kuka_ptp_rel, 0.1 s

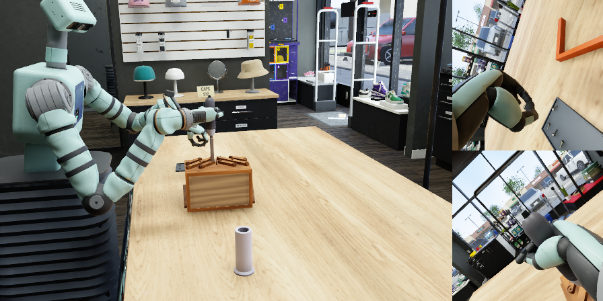R joints 25 12 3 127 42 -62 100, 551 -149 296, 53 85 -4, 85 -53 1, 0, tips 11 46 98, 17 27 97, 5 35 64. L joints 43 36 -36 117 48 -108 64, 524 149 99, 18 26 -95, -94 34 -9, 0, tips 15 -34 91, 16 -44 92, 6 -37 59. Torso joints 210. Base. Camera 354 -1507 543, 16 95 -27, 99 -17 -3

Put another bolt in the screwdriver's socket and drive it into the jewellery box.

R: PTP_REL {A1 0.11, A2 0.03, A3 0.05, A4 0.02, A5 0.06, A6 -0.15, A7 0.10}
L: PTP_REL {A1 1.01, A2 -0.40, A3 -1.39, A4 1.05, A5 -0.93, A6 -2.83, A7 -0.61}
